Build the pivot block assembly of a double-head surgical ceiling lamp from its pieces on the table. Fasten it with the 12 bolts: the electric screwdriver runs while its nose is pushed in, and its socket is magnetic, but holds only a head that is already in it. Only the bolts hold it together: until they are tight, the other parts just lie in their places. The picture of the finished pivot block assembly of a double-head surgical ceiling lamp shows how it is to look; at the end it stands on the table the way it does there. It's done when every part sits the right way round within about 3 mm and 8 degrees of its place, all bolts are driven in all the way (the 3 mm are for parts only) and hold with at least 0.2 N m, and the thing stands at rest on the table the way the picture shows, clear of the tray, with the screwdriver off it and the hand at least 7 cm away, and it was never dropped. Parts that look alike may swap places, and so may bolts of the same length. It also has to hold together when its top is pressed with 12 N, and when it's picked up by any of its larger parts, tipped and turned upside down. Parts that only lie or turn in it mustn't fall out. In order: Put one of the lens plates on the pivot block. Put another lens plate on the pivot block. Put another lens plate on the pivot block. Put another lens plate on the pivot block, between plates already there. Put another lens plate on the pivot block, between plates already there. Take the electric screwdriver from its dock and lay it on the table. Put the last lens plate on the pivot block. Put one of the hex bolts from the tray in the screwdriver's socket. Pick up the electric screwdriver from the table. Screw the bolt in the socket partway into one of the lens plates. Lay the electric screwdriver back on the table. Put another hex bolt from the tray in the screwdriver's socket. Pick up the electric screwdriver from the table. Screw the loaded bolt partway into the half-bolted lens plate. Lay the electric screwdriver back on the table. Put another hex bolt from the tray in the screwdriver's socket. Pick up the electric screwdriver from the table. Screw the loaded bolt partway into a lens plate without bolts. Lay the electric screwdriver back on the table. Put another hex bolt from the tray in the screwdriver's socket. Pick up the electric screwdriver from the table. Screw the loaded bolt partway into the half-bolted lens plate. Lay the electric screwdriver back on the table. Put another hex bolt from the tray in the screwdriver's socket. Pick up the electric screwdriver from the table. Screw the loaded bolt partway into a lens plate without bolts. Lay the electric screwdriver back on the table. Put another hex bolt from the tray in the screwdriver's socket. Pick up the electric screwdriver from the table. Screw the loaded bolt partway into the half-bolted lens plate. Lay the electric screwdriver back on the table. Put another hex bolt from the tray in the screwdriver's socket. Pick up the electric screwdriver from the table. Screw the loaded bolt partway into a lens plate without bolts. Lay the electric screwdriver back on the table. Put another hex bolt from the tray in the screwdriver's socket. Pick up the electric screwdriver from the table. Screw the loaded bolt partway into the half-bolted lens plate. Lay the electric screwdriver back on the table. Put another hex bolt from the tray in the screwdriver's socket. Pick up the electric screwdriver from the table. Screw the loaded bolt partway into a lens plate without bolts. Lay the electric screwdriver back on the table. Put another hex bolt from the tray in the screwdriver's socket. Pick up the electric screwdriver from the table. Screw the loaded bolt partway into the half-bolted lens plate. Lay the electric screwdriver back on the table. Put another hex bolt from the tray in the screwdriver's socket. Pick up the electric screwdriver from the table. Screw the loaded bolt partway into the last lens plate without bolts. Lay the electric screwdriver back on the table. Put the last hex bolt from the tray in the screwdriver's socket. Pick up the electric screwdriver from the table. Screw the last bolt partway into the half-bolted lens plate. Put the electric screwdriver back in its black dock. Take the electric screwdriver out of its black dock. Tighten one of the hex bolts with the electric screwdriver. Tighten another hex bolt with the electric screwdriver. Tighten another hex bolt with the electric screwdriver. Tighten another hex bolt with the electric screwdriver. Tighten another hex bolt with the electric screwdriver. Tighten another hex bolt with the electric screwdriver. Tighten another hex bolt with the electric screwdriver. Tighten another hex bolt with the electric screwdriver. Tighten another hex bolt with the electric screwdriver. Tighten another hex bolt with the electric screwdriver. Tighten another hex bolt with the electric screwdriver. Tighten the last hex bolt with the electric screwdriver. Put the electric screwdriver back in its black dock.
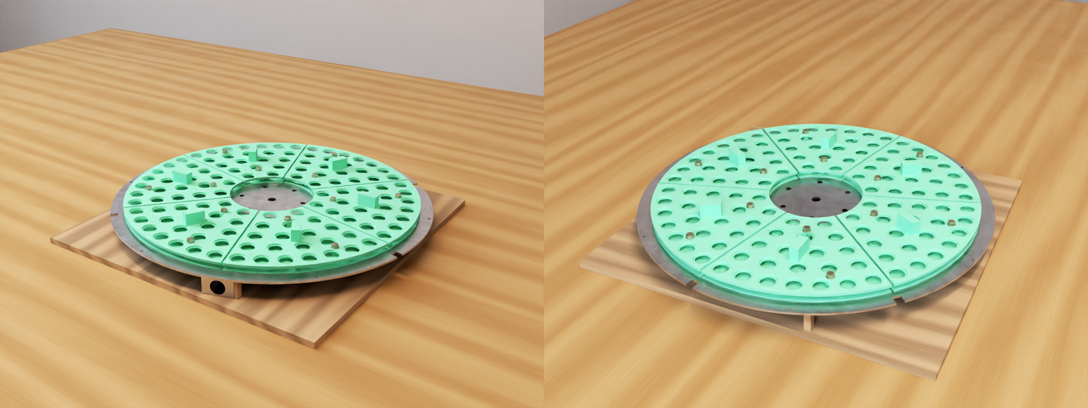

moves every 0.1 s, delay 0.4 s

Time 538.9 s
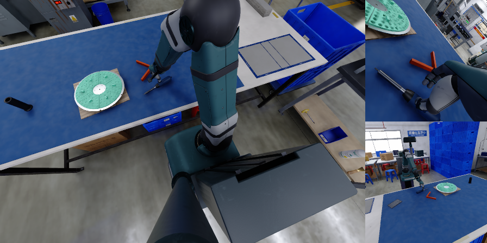C569 R462651380504600501442501582035t516526623i521575625m504578625e511532309

hold
hold
hold
hold
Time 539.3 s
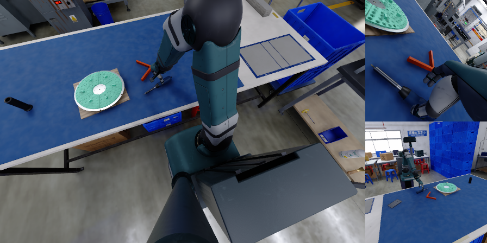C569 R463651382504600503442500582057t515510624i521583625m504583625e512532309

R500504500
R500513499
R500520499
R500521499
R500518499
R500515500
R500512500
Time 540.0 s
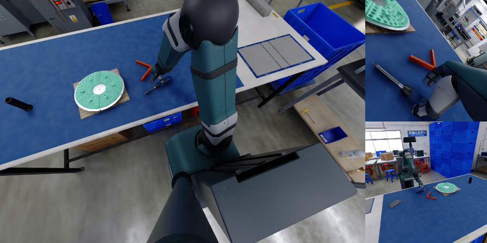C569 R463655381504600503442500582058t515510624i521583625m504583625e511533310

hold
hold
hold
Rt500506500i500495500m500495500
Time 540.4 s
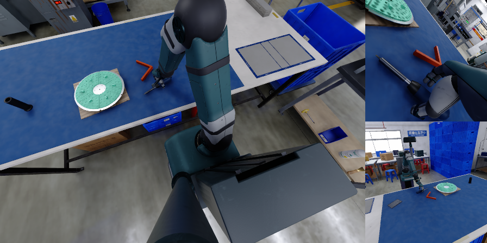C569 R463662381504600503442500582058t515510624i521583625m504583625e508536315

hold
Ri500495500m500495500
Rt500504500i500495500m500495500
Rt500504500
Rt500506500i500496500m500498500
